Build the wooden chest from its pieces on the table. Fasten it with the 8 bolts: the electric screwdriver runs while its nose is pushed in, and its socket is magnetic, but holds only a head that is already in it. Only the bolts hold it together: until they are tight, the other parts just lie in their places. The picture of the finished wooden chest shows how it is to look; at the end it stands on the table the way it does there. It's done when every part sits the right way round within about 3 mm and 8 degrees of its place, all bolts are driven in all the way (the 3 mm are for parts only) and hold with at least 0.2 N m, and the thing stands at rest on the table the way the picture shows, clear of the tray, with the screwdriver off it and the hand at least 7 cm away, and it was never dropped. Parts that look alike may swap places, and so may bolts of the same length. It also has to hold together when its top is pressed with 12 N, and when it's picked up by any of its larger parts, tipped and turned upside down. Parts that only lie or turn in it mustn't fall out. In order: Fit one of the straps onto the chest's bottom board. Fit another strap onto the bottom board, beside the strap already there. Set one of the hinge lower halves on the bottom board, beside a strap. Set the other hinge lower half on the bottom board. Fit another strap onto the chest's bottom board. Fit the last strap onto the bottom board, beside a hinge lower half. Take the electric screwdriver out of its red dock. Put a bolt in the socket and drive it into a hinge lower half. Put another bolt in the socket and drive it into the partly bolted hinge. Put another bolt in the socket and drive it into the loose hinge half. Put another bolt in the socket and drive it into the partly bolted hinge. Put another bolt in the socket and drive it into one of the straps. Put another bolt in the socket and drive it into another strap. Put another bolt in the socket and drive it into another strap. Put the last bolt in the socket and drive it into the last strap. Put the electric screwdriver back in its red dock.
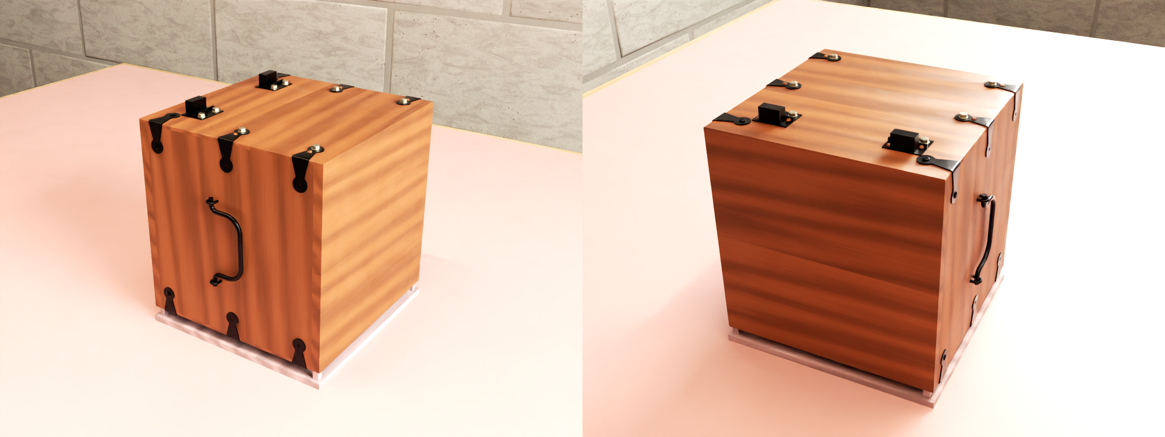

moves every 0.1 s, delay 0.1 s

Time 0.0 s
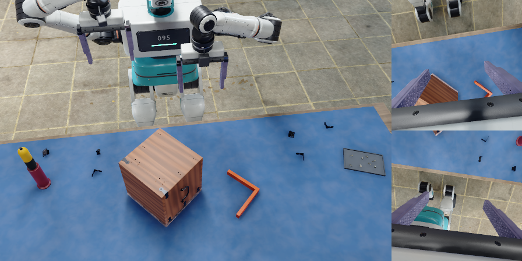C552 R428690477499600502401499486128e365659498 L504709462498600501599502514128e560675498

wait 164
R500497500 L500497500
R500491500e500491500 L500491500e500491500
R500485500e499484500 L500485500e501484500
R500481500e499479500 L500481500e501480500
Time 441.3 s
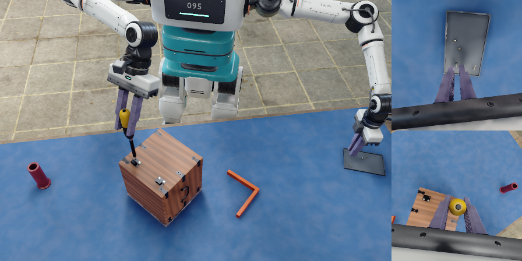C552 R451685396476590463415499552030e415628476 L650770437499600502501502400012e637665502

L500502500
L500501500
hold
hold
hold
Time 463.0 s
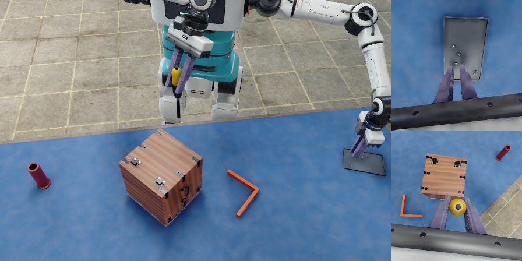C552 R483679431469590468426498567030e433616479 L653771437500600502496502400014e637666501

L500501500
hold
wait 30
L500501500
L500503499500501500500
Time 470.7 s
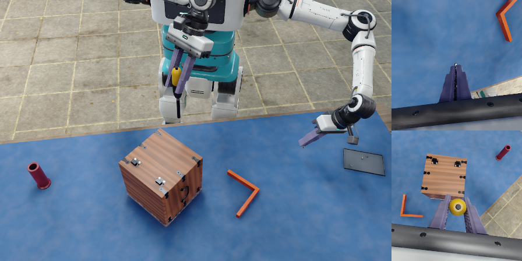C552 R484679431469590468426498567030e433616479 L593751433457589516411462475002e635670495

L448488498487527518500
L448488499486526519500
L449488499485525519500e491511486
L448488498483524520500
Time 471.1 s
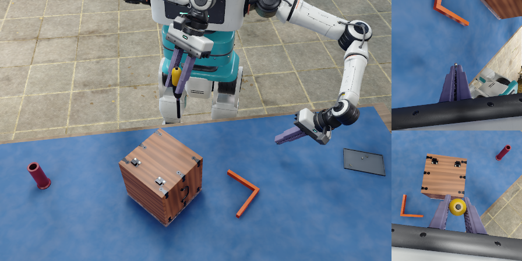C552 R484679431469590468426498567030e433616479 L569745432442578521424438521002e631676489

L448488497482523520500
R500500500 L449488497482521520500
L450488498481520520500
L450489500480519520500
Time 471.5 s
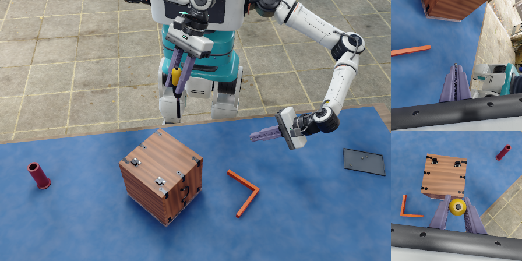C552 R484679431469590468426498567030e433615478 L545739431428565525460431561002e626683482

L449488501479517520500
L448486500479516521500
L448485499479515521500
L449487500479513520500e476520486
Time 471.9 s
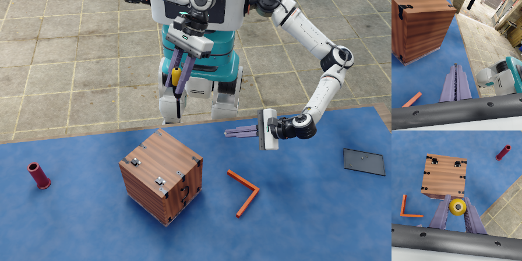C552 R484679431469590468426498567030e433615478 L522733431418549529500449586002e618692476

L450487501479511519500
L451487501479509519500
L454487503482507516500
L458487505486505512500
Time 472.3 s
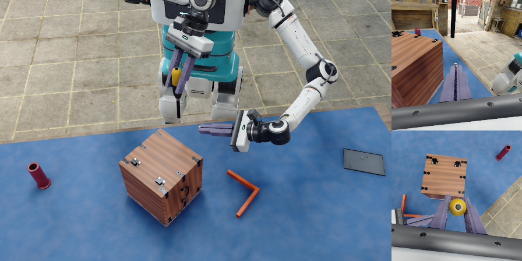C552 R483679431469590468426498567030e433616479 L500726432411533531527483595002e606702470

L469490505492503507500
L483493504
L493496502
L497497501
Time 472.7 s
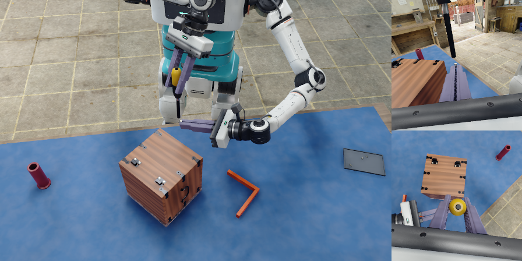C552 R483679431469590468426498567030e433616479 L486722434409526532533500594002e598706467

L498499501
L499499501
hold
hold
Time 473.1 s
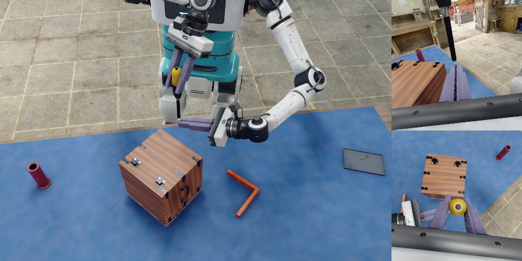C552 R483679431469590468426498567030e433616479 L485721435409526532533500594002e598706467

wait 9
R500500500
R500501501
R500503501
R500503501 L500500500
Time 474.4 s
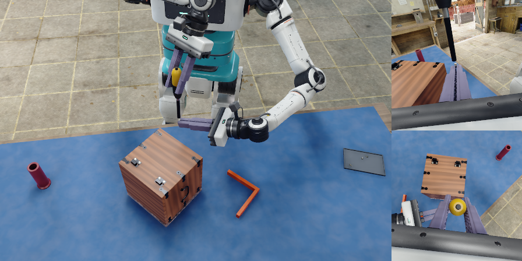C552 R483680431469590468426498567030e433616478 L485721434409526532533499594002e598706467

R500503501
R500503501
R500502500 L500500500
R500501500
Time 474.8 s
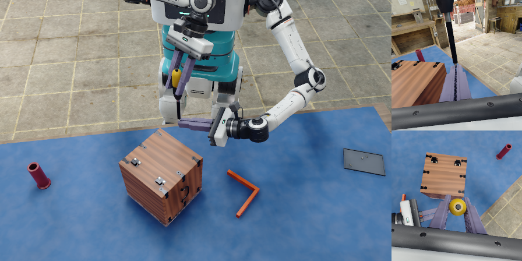C552 R484681432469590468426498567030e433616478 L485721434409526532533499594002e598706467

R501501500500496500500
R502500500500489500500
R502500499500484500500
R502499499500482500500
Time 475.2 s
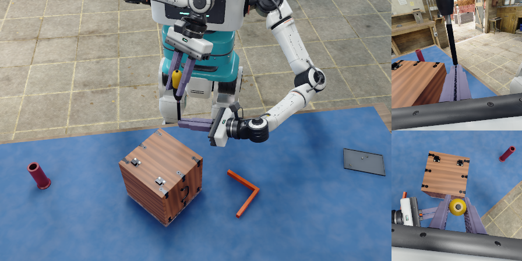C552 R484682432472589465421499561030e431617478 L485721434409526532533499594002e598706467

R502499499501482500500
R502499499501483500500
R502499499500483500500
R503499500500482500500
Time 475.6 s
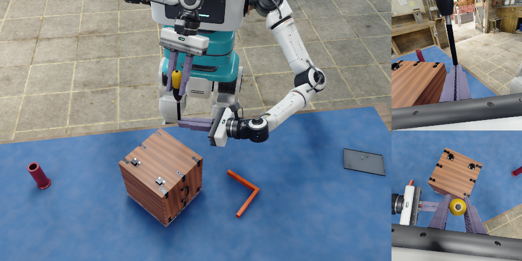C552 R485682431483590459407499537030e423618479 L485721434409526532533500594001e598706467

R503499500501482500500
R503499501501482500500
R503499501500482500500
R502500502500482500500
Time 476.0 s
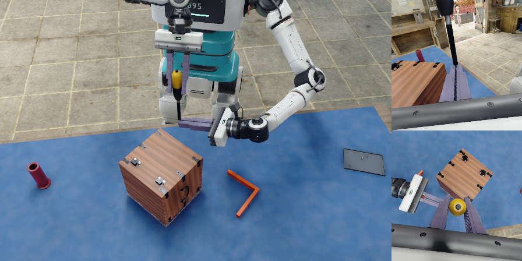C552 R486682431495590456400499510030e416621480 L485721434409526532533500594001e598706467

R501500501501483500500
R502499500501483500500e486507504
R503499500501482501500
R503499501500482501500
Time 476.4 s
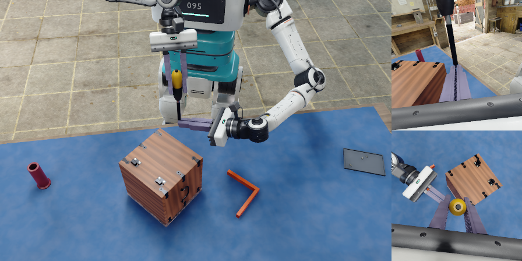C552 R486682431507589456402499482030e408625481 L485721434409526532533499594002e598706467

R502499502500482500500
R501499502501482500500
R501499502501482500500
R501500501501482500500
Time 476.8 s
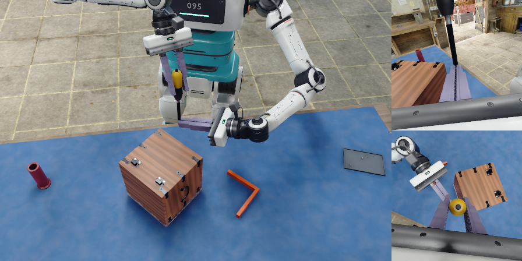C552 R487682431519589460410499455030e402630482 L485721434409526532533500594001e598706467

R501500501500488501500
R500500501500501501500
R499500500500509501500
R499500500500510501500e507490500
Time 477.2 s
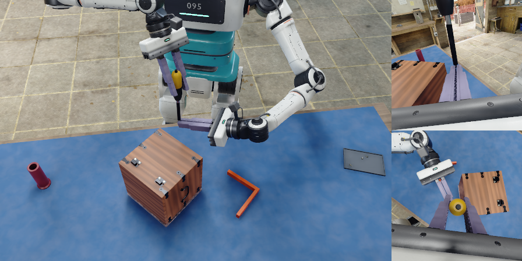C552 R487682431525589463418499443030e400633482 L485721434409526532533499594002e598706467

R499500500500508501500
R499500500
hold
hold
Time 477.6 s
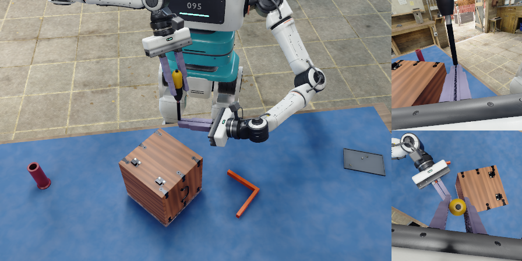C552 R487682431520589460412499452030e402630482 L485721434409526532533499594002e598706467

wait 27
L500500500500500500514
L500500500500500500508
hold
hold
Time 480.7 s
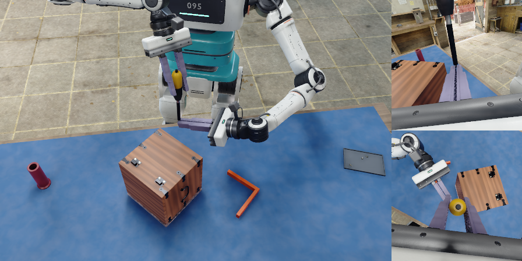C552 R487682431520590460412499452030e402630482 L485721434409527532533499594007e598706467

hold
hold
hold
hold
hold
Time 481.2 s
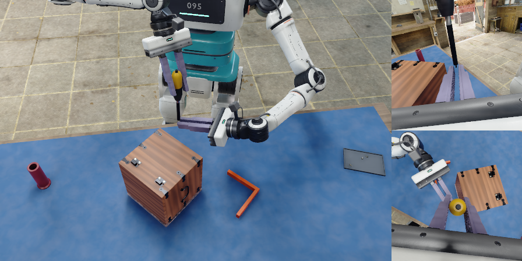C552 R487682431520590460412498452030e402630482 L485721434409526532533499594009e598706467

hold
hold
hold
hold
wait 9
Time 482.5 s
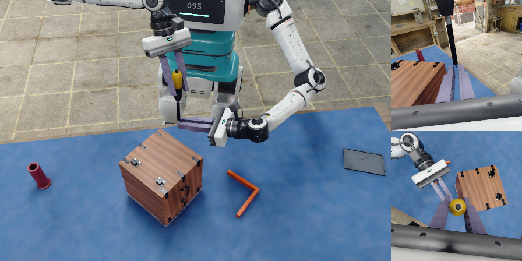C552 R487682431520590460412498452030e402630482 L485721434409526532533499594009e598706467

hold
hold
R500497500 L502501499
R500494500 L505502498
R499484492500503500500 L512505496
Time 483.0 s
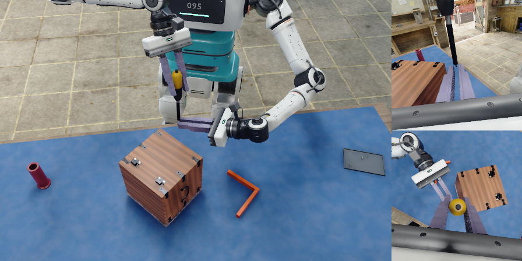C552 R487682431520590460412498452030e402630482 L485721434409526532533500594009e598706467

R498473479501507500500 L520509494502499499505
R499474466501511500500 L532512494506498494500
R499483457500514500500 L543513494510496489500
R499492451500516500500 L549512496513494486500
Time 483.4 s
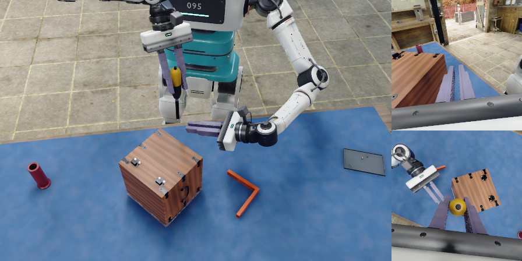C552 R487673423516590460408499461030e408627481 L494725432409529531531494595009e602705469

R500497448499516500500 L551511498514493484505
R500504446498516500500e539501485 L551510500515492484500
R500510445498516500500 L551509502515491484500
R500518451498515500500 L551510502515490483500
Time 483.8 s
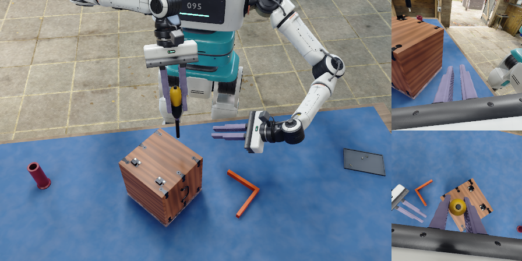C552 R487672400506591458401499484030e424626474 L517730430414543529516468593014e614696474

R499529461498512500500 L551511501515489483500
R498527477498507500500 L551511501514488483503
R499517492 L552510501514487483500
R499508499499501500500 L551510501514486483494
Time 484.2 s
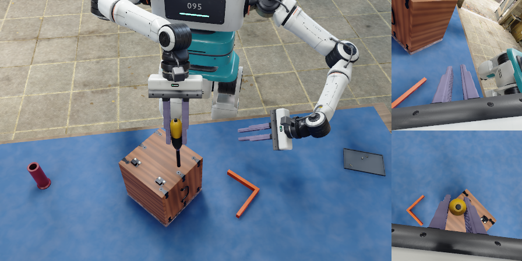C552 R487682383498590456400499502030e437633468 L539736431422557526489447584017e624687481

R499505501 L551512501513485483500
L551512501512484483500
L551511501512484484504
L551510501511483484500
